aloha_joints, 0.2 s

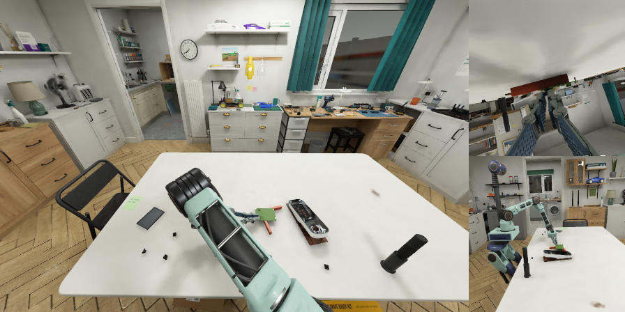R joints -46 68 -11 94 -56 71 -22, 498 40 43, 27 -91 -32, 96 29 0, 6. Torso joints 328. Base. Head 1 33. Camera 9 136 725, 84 1 -54, 1 -100 0
[-0.801, 1.183, -0.198, 1.646, -0.978, 1.240, -0.390, 0.04, 0.328, 0.000, 0.000, 0.000, 0.015, 0.574]

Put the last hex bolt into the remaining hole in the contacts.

[-0.801, 1.183, -0.198, 1.646, -0.978, 1.240, -0.390, 0.15, 0.328, 0.000, 0.000, 0.000, 0.015, 0.573]
